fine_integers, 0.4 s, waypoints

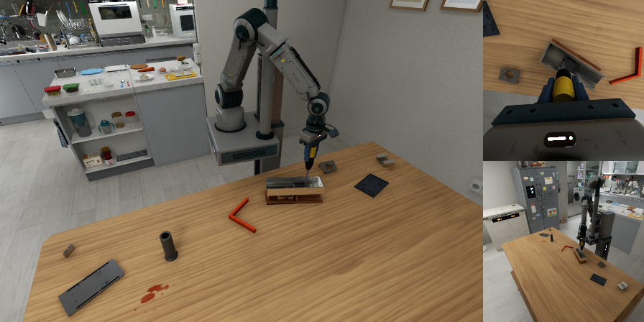R -186 393 222, 0 2 -100, 92 39 0, 34. Base. Camera 291 1129 811, -20 -78 -59, -97 26 -2
-18563,39347,22225,-17262,-26125,-197,3429,0,0,0

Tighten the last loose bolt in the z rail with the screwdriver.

-18478,39295,21818,-17259,-26099,-124,1,-6,1,1
